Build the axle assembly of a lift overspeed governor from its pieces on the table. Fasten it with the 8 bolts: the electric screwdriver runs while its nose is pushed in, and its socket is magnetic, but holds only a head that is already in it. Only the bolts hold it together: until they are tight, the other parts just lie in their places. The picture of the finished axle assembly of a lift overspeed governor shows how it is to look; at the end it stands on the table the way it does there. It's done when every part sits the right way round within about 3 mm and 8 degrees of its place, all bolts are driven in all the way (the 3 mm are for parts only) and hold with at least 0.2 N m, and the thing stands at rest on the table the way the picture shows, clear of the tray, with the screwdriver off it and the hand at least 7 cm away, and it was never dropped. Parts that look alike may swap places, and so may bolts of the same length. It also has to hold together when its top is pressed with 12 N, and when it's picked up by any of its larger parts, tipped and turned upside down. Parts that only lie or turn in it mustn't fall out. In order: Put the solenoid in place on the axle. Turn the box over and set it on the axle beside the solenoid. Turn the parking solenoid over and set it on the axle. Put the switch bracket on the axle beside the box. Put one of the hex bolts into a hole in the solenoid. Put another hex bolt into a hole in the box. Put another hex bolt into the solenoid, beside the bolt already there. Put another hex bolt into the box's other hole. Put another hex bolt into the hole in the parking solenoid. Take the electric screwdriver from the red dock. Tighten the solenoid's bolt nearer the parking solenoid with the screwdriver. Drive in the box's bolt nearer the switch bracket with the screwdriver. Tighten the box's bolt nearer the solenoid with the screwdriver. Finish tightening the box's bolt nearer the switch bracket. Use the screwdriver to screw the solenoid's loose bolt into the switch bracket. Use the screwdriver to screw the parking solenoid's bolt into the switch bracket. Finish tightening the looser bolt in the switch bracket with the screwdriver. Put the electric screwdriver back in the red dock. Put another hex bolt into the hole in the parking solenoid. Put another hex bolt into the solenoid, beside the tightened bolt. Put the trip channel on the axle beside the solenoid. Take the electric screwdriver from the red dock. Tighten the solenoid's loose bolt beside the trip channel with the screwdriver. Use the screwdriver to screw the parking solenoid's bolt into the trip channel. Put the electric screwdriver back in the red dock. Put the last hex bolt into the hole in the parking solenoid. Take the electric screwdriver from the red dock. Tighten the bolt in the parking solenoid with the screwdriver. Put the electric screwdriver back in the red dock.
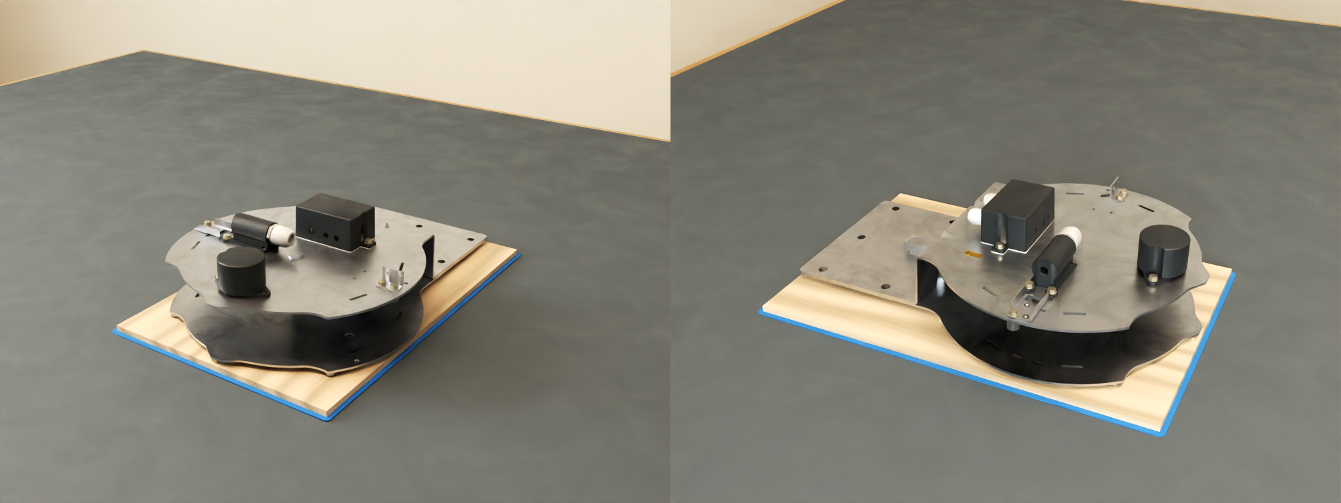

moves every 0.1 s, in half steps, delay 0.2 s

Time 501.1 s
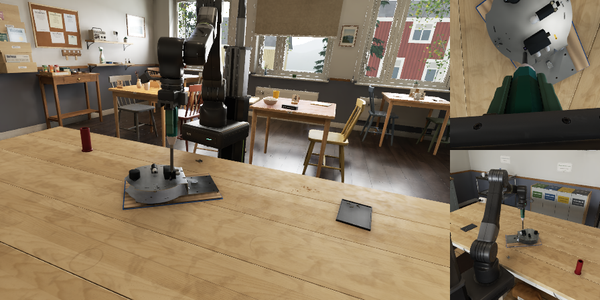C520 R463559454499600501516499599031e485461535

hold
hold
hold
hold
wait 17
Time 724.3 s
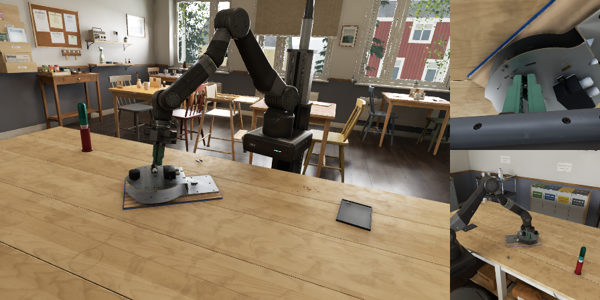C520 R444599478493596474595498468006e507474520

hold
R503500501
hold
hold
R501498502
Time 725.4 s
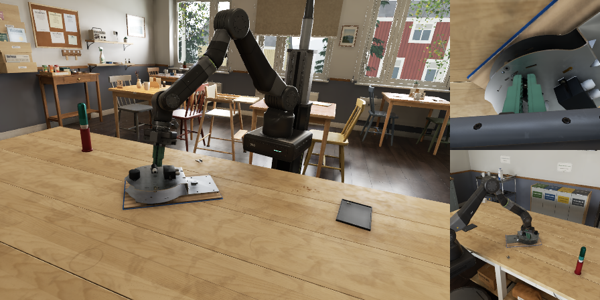C520 R444600478493596473595498468006e506475520

R503502501
hold
hold
hold
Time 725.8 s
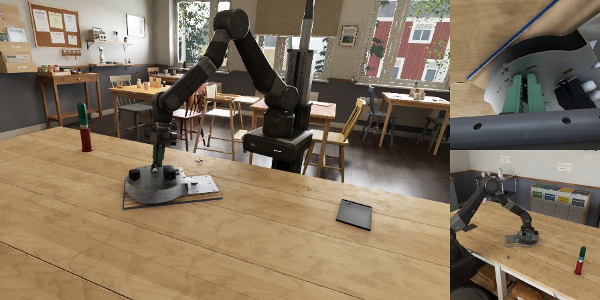C520 R444601478493596474595498468006e506475519

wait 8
R503498501500500500504
hold
hold
hold
hold
hold
hold
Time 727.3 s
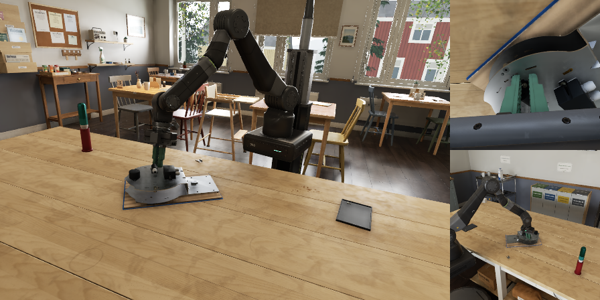C520 R445601478493596474595498468010e506475519

hold
hold
hold
hold
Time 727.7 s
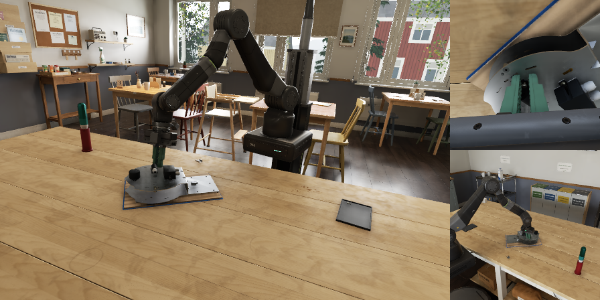C520 R444601478493596474595498468010e506475519

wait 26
R501498502
R501494502
R503488505
R505480509
R511476515
R517478527503494501500
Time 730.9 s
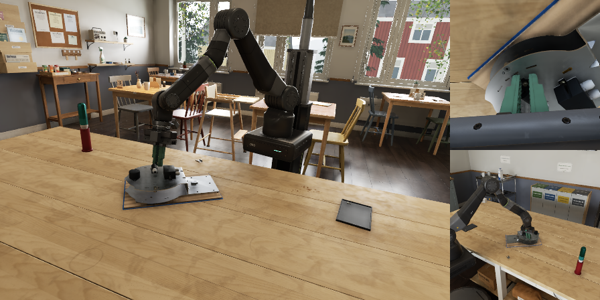C520 R445600479493596474595498468010e506474520

R527482540504484503500
R536490553508470502500
R544498567511456503507
R550508577514450504500
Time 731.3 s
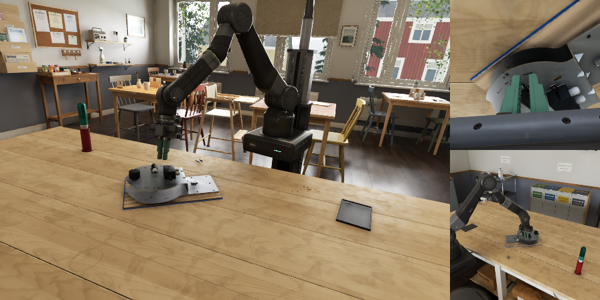C520 R449596486494597475597500476010e509469524

R555516582514448504516
R557518583514448504500
R557518585514448504500
R557518585515448506500
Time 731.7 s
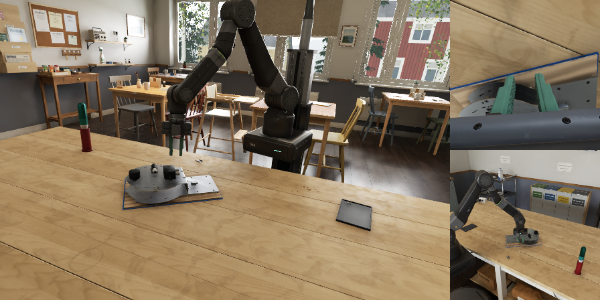C520 R459598502499599483599503513026e511465529

R556518583515450506500
R552518576514450504500
R545522569514452504500
R537526555511462503500
